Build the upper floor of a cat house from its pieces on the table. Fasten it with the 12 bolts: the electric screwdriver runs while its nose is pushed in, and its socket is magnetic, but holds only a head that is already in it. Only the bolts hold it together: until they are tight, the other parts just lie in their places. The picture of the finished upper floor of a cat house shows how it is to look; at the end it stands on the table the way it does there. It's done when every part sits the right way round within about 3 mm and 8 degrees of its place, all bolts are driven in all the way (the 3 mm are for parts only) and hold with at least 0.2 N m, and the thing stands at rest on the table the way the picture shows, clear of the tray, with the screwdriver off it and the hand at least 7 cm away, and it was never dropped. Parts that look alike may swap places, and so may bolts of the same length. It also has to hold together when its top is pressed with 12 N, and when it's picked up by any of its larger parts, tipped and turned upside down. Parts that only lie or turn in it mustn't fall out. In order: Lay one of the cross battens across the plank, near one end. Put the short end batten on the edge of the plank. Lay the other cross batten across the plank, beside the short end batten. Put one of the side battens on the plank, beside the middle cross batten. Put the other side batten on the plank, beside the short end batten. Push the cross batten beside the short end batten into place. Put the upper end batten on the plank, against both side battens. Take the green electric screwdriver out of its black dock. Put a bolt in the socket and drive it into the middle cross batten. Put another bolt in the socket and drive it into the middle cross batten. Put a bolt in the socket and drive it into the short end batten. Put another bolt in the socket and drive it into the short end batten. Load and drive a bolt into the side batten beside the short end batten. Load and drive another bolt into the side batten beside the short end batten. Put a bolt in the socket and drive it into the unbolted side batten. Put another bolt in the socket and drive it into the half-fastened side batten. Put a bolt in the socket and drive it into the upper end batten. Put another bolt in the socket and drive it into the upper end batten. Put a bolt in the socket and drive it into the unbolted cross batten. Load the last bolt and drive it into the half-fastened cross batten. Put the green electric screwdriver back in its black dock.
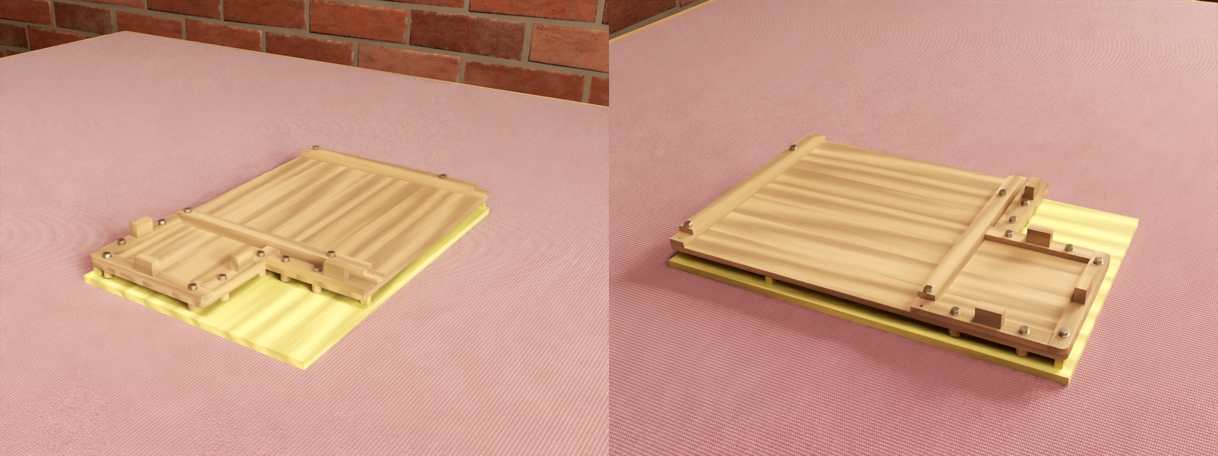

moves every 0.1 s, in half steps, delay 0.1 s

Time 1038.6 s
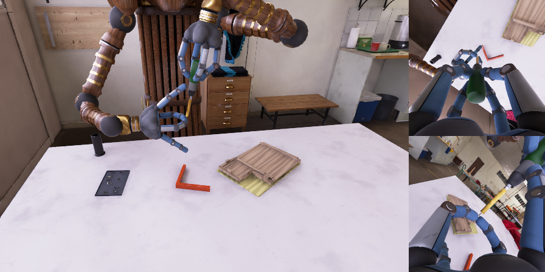C528 R484600470598499519519499402001t500490663i633500668m500511663r361500664e354611540 L492556471477597495594524523029t500526678i525501678m501476678r476500678e591525525

Rt500499500i502500498m500501500r499500499 Lt504472482
R498498502i507500495r496500496 Lt504472482
R496498502t500499500i510500493r494500495 Lt504472482
R492500501i509500493r495500496 Lt504472482
R486500499i505500495r495500496 Lt504472482
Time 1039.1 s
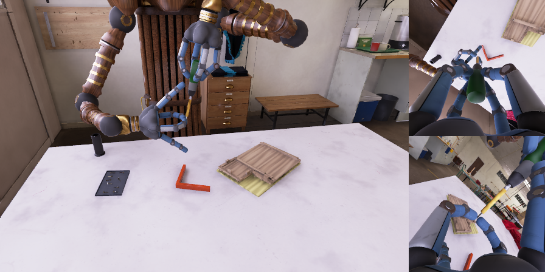C528 R483600470598499519519499402005t500488663i641500662m500512663r360500663e354611541 L492556471477597494594524523029t500526678i525501678m501476678r476500678e592525525

R475498497i503500497r496500496 Lt504472482
R467500493498500500500 Lt504472482
R457502491492498503500i502500499r497500497e481486492 L500498504t504472483
R455504491485494506500r497500497 L506502503t504472483m500538474
R457508489471490509500r497500497 L520510496500500498500t504472482
